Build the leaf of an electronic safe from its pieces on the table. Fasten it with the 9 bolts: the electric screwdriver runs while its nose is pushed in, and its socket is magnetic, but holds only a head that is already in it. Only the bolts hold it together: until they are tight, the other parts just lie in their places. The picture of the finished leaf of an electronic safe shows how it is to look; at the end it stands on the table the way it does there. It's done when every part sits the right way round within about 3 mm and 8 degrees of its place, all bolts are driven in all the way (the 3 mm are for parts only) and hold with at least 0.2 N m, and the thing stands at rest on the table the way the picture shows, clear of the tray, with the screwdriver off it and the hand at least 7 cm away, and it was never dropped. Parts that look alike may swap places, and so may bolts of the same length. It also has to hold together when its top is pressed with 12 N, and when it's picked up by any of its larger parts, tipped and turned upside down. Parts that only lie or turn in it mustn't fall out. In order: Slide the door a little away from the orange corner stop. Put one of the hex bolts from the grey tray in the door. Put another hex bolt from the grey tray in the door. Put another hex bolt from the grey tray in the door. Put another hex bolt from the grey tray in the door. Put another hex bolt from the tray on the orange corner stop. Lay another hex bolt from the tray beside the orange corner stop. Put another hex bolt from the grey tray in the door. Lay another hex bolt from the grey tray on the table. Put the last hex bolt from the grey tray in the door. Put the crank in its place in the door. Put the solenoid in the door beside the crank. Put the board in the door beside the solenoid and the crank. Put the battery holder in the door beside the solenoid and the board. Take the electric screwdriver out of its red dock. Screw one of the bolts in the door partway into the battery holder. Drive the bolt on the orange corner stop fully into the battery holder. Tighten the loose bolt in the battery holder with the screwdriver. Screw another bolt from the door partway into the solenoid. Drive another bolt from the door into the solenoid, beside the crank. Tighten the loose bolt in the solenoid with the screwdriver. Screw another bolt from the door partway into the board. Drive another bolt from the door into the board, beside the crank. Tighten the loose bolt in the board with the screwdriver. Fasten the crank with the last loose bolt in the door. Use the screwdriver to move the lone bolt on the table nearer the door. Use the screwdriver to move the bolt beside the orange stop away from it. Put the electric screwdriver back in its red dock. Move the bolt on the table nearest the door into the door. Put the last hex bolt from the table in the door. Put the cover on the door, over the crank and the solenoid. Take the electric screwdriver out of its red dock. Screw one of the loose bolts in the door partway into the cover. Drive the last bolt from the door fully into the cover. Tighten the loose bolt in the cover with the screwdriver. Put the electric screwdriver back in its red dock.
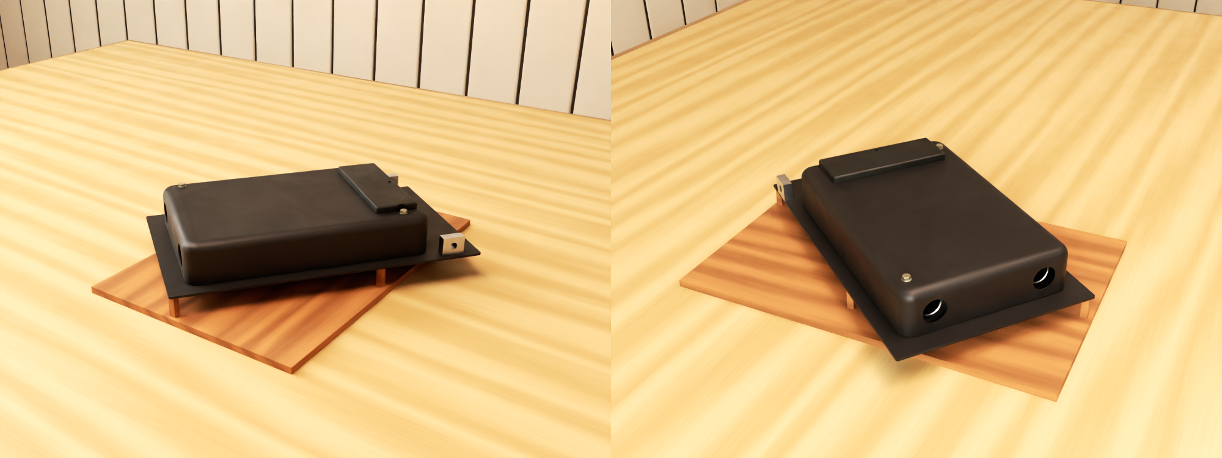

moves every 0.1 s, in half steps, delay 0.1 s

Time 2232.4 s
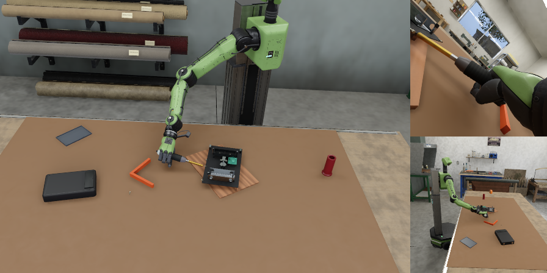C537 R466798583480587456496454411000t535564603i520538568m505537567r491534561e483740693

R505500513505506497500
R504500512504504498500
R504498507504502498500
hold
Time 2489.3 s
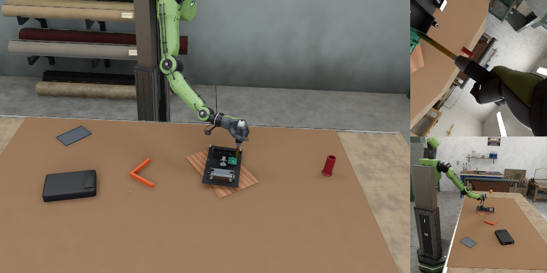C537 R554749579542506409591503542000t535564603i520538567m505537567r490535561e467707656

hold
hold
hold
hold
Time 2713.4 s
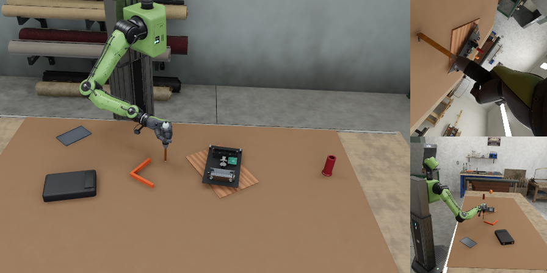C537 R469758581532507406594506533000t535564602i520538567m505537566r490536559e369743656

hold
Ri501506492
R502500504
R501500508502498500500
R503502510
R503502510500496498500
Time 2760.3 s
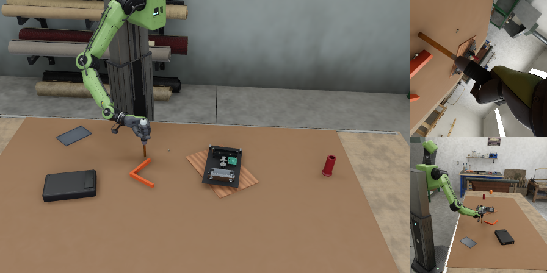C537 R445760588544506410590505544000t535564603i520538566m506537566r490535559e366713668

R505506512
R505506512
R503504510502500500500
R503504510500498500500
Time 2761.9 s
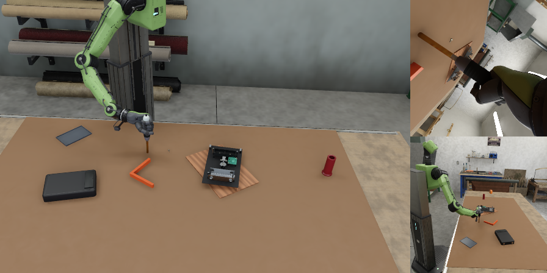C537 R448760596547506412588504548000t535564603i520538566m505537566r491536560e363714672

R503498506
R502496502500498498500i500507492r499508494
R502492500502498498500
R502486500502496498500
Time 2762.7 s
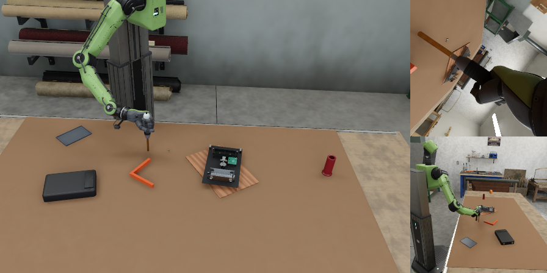C537 R449757597550506414586504551000t535564602i520539567m506537566r490536560e361712671

R500498500
hold
Rm499511494
hold
hold
hold
hold
Ri500506491
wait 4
Rm501511494
hold
hold
Rr500507493
hold
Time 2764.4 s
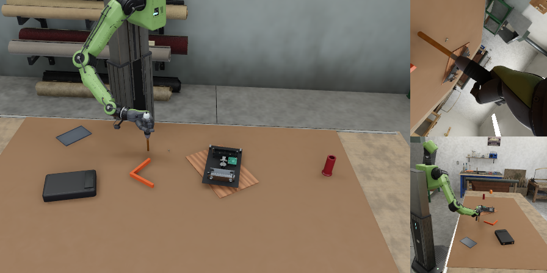C537 R449757597551506414586504551000t535564603i520538567m506537566r490535560e361712671

hold
hold
Rm499511495
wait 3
Rr499508494
hold
hold
Ri501506490
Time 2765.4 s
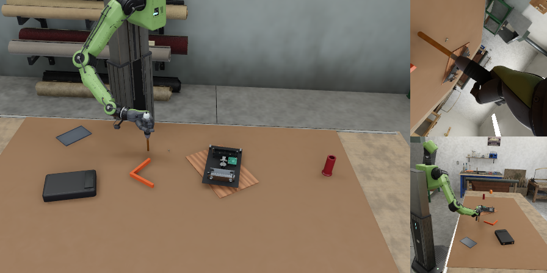C537 R449757597551506414586504551000t535564603i520538567m505537566r490535560e361712671

hold
Rm500510494
hold
hold
hold
hold
hold
hold
hold
hold
hold
Rm501511494
hold
hold
Ri500506491
hold
hold
Rm499511494
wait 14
Ri501506491
Rm501511494
Rr500507493
hold
hold
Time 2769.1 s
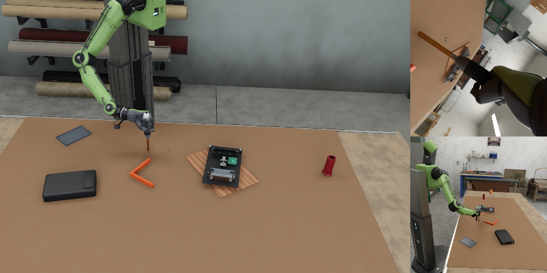C537 R449757597551506414586504551000t535564603i520538567m506537566r491535559e361712671

hold
hold
Ri500506491m499511495
hold
Rr499508494
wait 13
Rm500510494
hold
hold
hold
hold
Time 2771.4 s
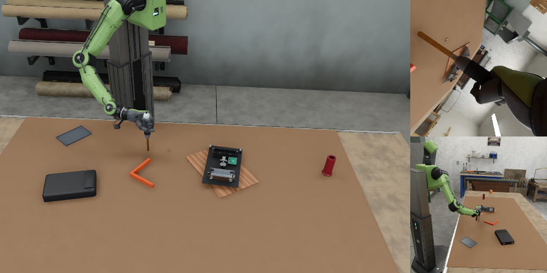C537 R449757597551506414586504551000t535564603i520538567m505537566r490535560e361712671

hold
hold
hold
Rm500511494
hold
hold
hold
hold
hold
hold
hold
hold
hold
hold
hold
hold
hold
hold
Rm500511495
Rr499508494
hold
hold
hold
Rr500508494
hold
hold
hold
hold
hold
hold
Rm500510494
hold
hold
hold
hold
hold
hold
hold
hold
hold
hold
Ri501506491r499508494
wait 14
Ri500506491
hold
hold
hold
hold
hold
hold
hold
Rr499507493
hold
hold
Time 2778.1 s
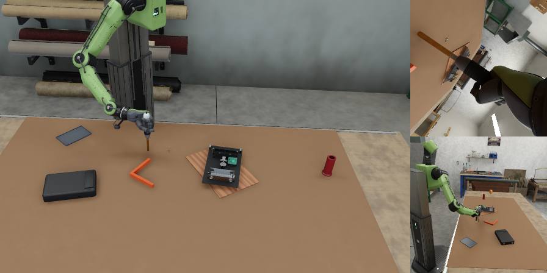C537 R449757597551506414586504551000t535564603i520538567m506537566r490535560e361712671

hold
Rr500508494
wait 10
Rm499511495
hold
hold
hold
hold
Rm500511494
hold
hold
hold
hold
hold
Rm501511494
hold
hold
hold
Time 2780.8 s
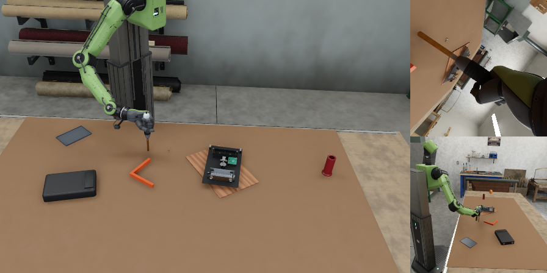C537 R449757597551506414586504551000t535564603i520538567m506537566r491535560e361712671

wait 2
R499492494500498500500
R494478477498496498500
R490462459496492496500m499510494
R483448446495490493500
R477444440495490491500
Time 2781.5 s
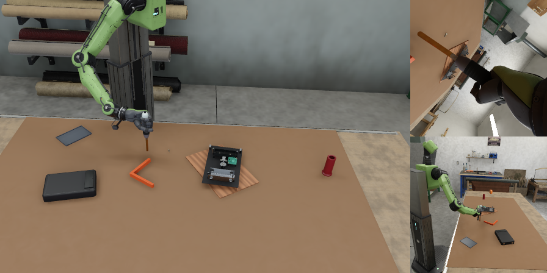C537 R447753593553503415585503553000t535564603i520538567m506537566r491535560e361709667

R476450438495494491500
R482478452497504494500r499507493
R496522480498514496500
R504546500502516498500
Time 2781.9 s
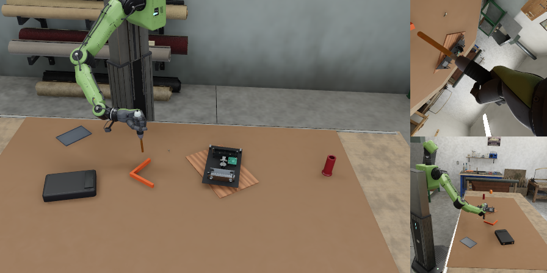C537 R443743581556497417583501556000t535564603i520538567m505537566r490535560e363705659

R506532505
R502508502
Rr499508494
Ri501507492
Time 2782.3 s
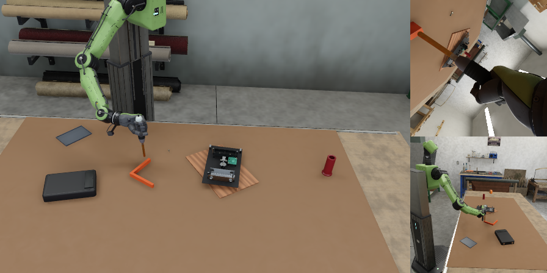C537 R443750581550497414586500550000t535564603i520538566m505537566r490535559e367710662

hold
Rm501511495
hold
hold
hold
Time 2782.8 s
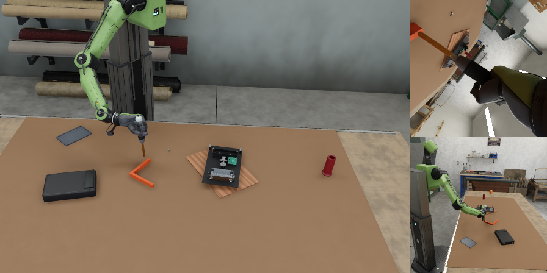C537 R443750581550497414586500550000t535564602i520539567m506538566r490535560e367710662

Rr500508494
hold
Rm499510494
hold
R500500500500500500500i500506491
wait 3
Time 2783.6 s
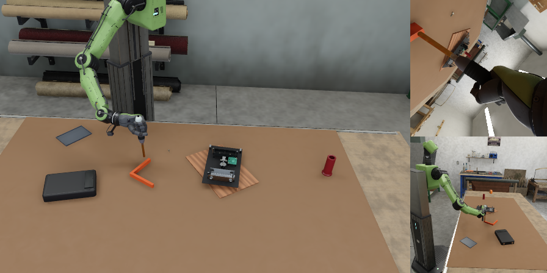C537 R443750581550496414587500550000t535564602i520538567m505537566r490535560e367710662

hold
hold
R502498500r499507493
hold
hold
Ri501506491
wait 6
Rm501511494
hold
hold
Rr500508494
Ri500506490
hold
Rm499511494
hold
hold
hold
hold
Rr499508494
hold
hold
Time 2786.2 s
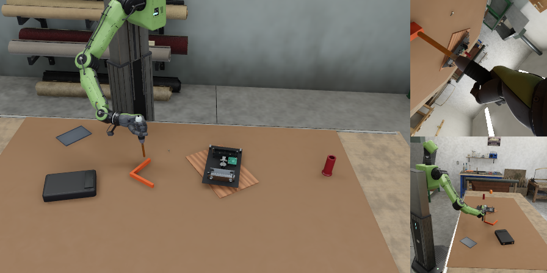C537 R443750581550496414587500550000t535564603i520538566m505537566r490535560e367710662

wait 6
Ri501506491
R498500500
R494500497
R496504496502502500500i500506491
R498508496502504500500
R502510498502504500500
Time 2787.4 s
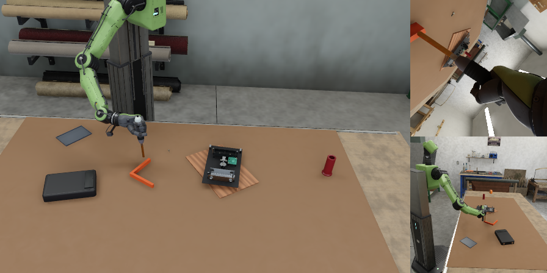C537 R442750580549497413587499549000t535564603i520538566m505537566r490535560e368711663

R502510498500504500500
R502510500500504500500
R500510500502504500500
R500508500
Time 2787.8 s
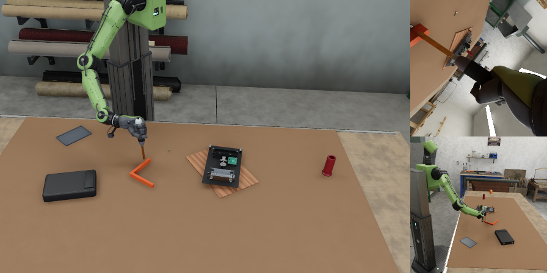C537 R443753580547496412588499547000t535564602i520538566m505537566r490535560e369712663

R500504500
Rm501511494
hold
hold
hold
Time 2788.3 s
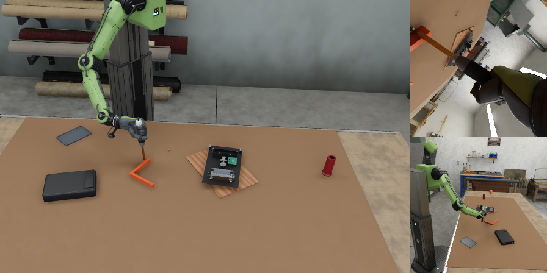C537 R443754579546497411589499546000t535564603i520538566m505537566r490535560e370713664

hold
hold
Rm499511494
hold
hold
hold
hold
hold
hold
hold
hold
hold
Ri501506491
Rm500511495
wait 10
Rm501511494
hold
hold
hold
hold
Rm499510494
Ri500507492
Rr500508494
hold
hold
hold
Ri500506491
hold
hold
hold
hold
Ri501506491
hold
hold
hold
Rr499507494
hold
hold
hold
Rm500511494
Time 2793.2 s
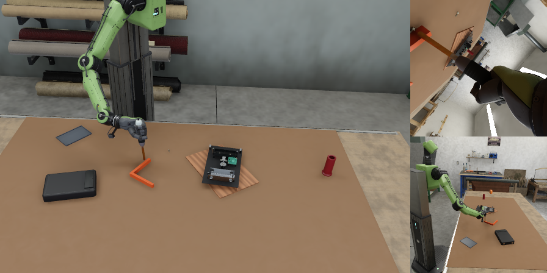C537 R442754579546497411589499546000t535564602i520538567m505537566r490535560e370713664

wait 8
R502504500502502500500
R504508500502504500500
R506510501
R504506502500502500500
hold
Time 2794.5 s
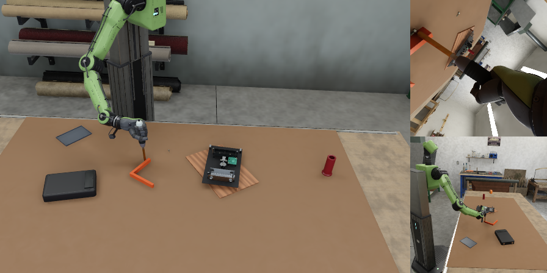C537 R443755579544497410590499544000t535564602i520538567m505537566r490535560e371714664

hold
hold
Ri500506490
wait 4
Rr500507493
hold
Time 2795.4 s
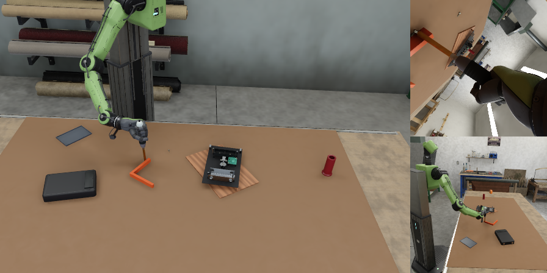C537 R443756579544497410590499544000t535564603i520538566m505537566r490535559e371714664

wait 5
Rr499508494
hold
R500500500i501506491
R500504500502502500500
R500504500
R500504502m500511495
R500504502
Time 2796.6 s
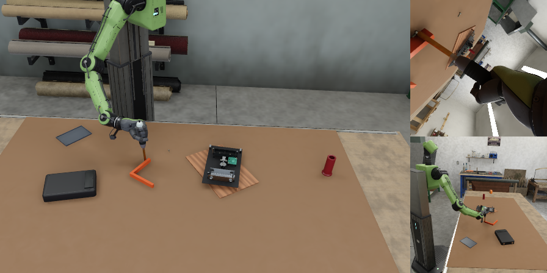C537 R443756579543497410590498543000t535564603i520538566m505537566r490535560e372715665

R498504502
Ri500506491
R500502500500500502500
hold
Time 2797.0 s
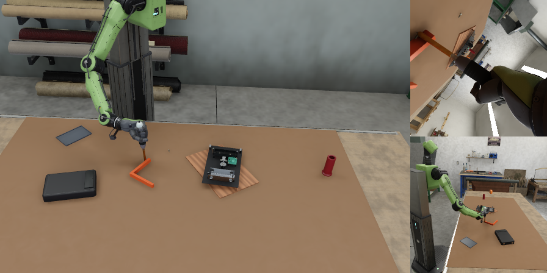C537 R443757580543497410590498543000t535564603i520538567m505537566r490535560e372715665

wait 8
Rm500510494
hold
Rr500508494
hold
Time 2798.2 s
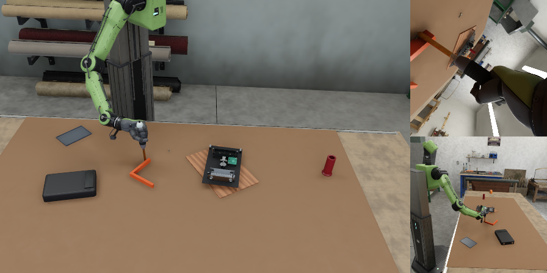C537 R443757579542497410591499543000t535564602i520538567m505537566r491535560e372715665

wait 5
R500500500500500500500
hold
R500500504i501506491
R499500508500498500500r499508494
R499500510
R501498512500496500500
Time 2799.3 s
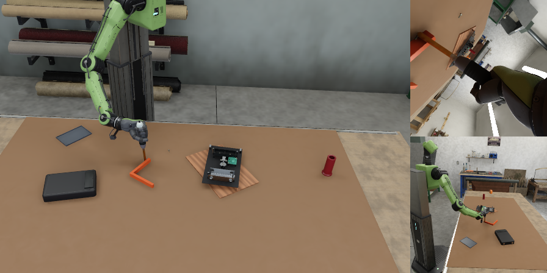C537 R443757580543497410590499543000t535564603i520538567m505537566r490535560e372715665

R503498512
R503498510
R503498510502498502500
R503498510
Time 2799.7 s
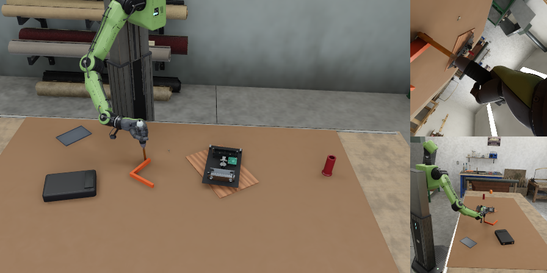C537 R443757582545497411589499545000t535564603i520538567m505537566r490535560e371715666

R501498510500498500500
R501498510
R501498510502498500500
R501498512502498500500
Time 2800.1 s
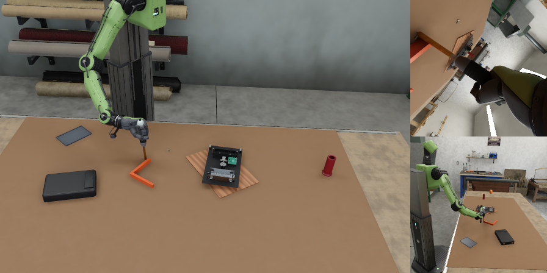C537 R444757584546496411589500546000t535564603i520538567m506537566r490535560e369714667

R501498510
R501498510500498500500m500511494
R501498510
R501498512502498500500i500506491
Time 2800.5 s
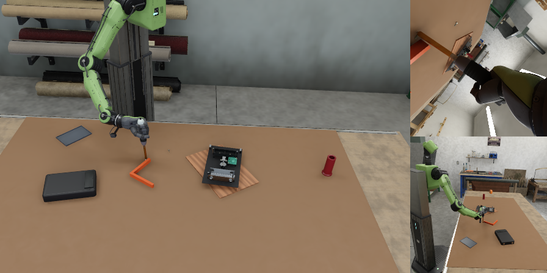C537 R444757586548497412588500548000t535564603i520538567m506537566r490535560e368714667

R499498512502498500500
R499498512500498500500
R499500510500498500500
R501500512
